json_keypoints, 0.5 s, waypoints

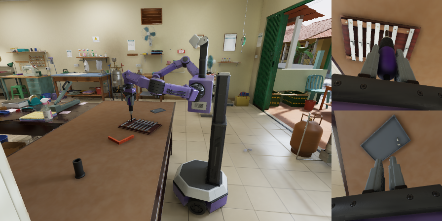R 532 -242 164, -2 2 -100, 88 47 -1, 14. L 561 264 226, 1 -1 -100, 98 -19 1, 30. Base. Camera -65 1325 581, 29 -90 -33, -95 -30 0
{"right": {"points": [534.4, -244.7, 284.3, 517.0, -250.3, 164.5, 546.9, -234.2, 164.2]}, "left": {"points": [559.8, 265.8, 346.4, 585.6, 259.4, 226.7, 536.0, 269.2, 226.2]}, "base": [0.0, 0.0, 0.000]}

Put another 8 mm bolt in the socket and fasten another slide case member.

{"right": {"points": [542.8, -238.1, 255.8, 522.8, -225.5, 136.9, 555.0, -236.3, 135.3]}, "left": {"points": [559.6, 265.7, 347.4, 570.4, 262.4, 227.5, 550.8, 266.2, 227.3]}}
